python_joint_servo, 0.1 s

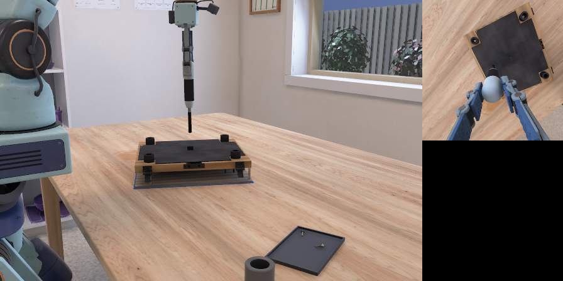R joints -27 29 -1 81 1 69 58, 523 248 296, 2 2 -100, -54 -84 -3, 35. Torso joints 347. Base. Camera -43 -867 375, 48 84 -24, 87 -50 -1
arm.servo_j([-0.473, 0.502, -0.020, 1.409, 0.024, 1.205, 1.019])
arm.gripper.move(0.035)
torso.move(0.347)
base.move(0.000, 0.000, 0.000)

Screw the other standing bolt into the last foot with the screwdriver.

arm.servo_j([-0.530, 0.393, -0.008, 1.581, 0.018, 1.153, 1.086])
arm.gripper.move(0.000)
